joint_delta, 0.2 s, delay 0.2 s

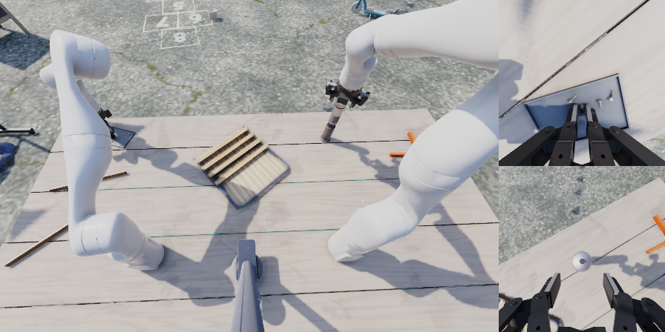R joints 16 10 13 112 18 39 133, 512 -362 253, 36 -21 -91, -51 -86 0, 63. L joints -6 60 43 75 -43 61 -88, 582 598 31, 0 0 -100, 60 80 0, 10. Camera -92 -3 811, 52 -2 -85, -4 -100 0

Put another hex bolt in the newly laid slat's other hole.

L502506502501494496502495
